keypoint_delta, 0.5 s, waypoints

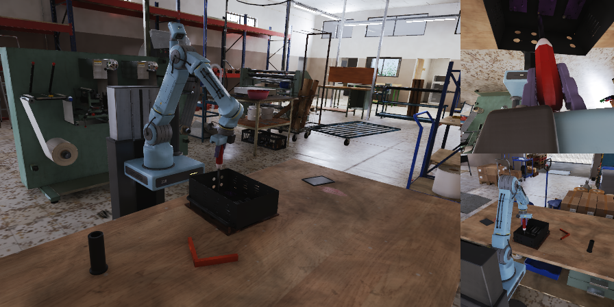R -25 347 1206, -18 98 11, -51 0 -86, 27. Base. Camera 559, 1 28 96, 100 -4 0

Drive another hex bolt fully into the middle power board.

R500516500487500477513500523 B500499500
